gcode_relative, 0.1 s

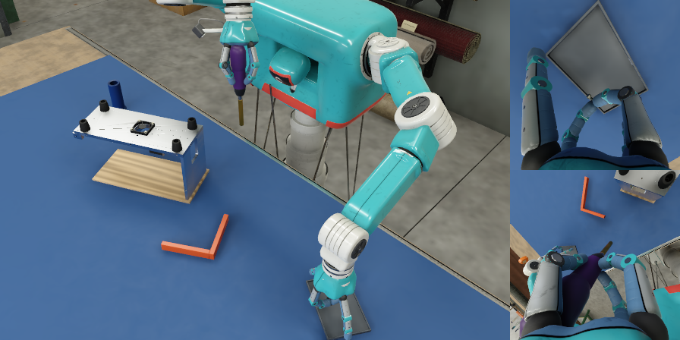R 423 117 356, 26 29 -92, -96 0 -27, 23, tips 0 -23 121, 16 0 118, 0 14 118, -20 0 120. L 545 516 39, -1 0 -100, -91 41 0, 0, tips 0 6 111, 84 0 118, 0 -6 110, -76 0 121. Base. Camera 1054 800 910, -53 -53 -66, -71 70 1

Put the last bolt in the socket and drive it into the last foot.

T1 G91 G1 X0.0 Y0.0 Z0.0 A0.0 B0.0 C0.0 S8.3
T2 M100 (index) 1.9 0.0 -0.8
